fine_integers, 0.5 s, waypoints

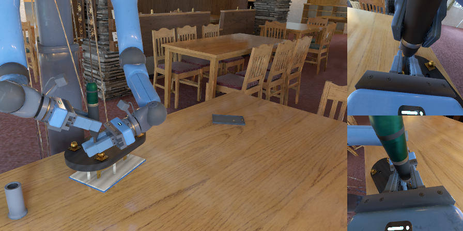R 528 -108 216, 11 88 -47, 99 -15 -4, 30. L 524 -126 139, -5 -95 -30, -100 4 3, 19. Base. Camera 1291 -403 573, -74 55 -38, 58 81 3
52782,-10820,21633,-16960,-14326,-9849,3003,52412,-12625,13944,14069,-14296,9944,1880,0,0,0

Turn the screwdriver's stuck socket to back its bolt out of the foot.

52743,-10827,21657,-16948,-14321,-9819,0,52170,-12629,13964,12672,-15176,8920,1880,10,-7,0
